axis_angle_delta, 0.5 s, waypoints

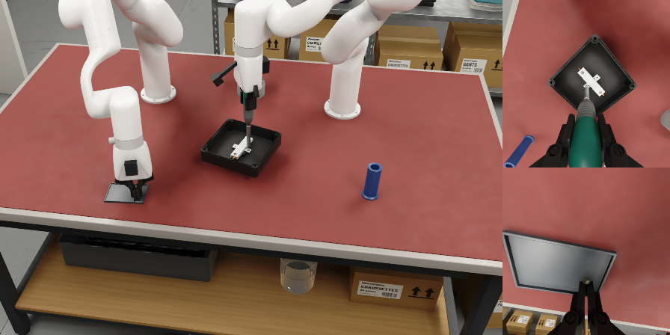R 604 -240 790, 20 5 -98, -29 96 -1, 3. L 391 50 992, 1 -1 -100, -87 -50 -1, 30. Camera 1718 254 1869, -76 -11 -64, -15 99 0

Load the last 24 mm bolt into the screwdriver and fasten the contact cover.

right position: -0.2 -0.1 0.5; gripper: 0.0
left position: 0.0 0.0 0.1; rotation: 0.61 0.57 -0.55 0.1; gripper: 0.0
